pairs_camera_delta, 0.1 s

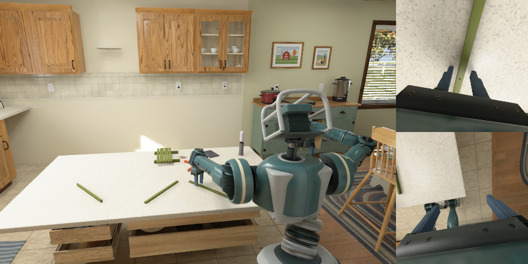R 615 148 1460, 0 96 28, 98 -5 18, 110. L 6 336 1624, 0 96 28, -64 21 -74, 40. Base. Camera 1568, 0 -96 -29

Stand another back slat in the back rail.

R: position x=+0 y=+0 z=+0 | L: position x=+0 y=+6 z=+2 rotation rx=+0.2 ry=-0.1 rz=+0.4 grip=-40 | base forward=+0 left=+0 turn_left=+0.0
